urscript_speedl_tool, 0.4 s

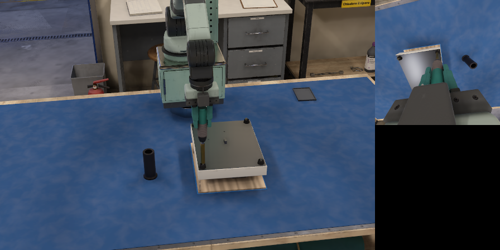R 23 765 1272, 1 100 0, -99 1 -11, 30. Camera 1024, -1 52 85, 100 3 0

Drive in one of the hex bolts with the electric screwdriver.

speedl(in_tool([0.000, -0.006, -0.001, 0.00, 0.00, 0.00]), a=5)
rq_move(202)
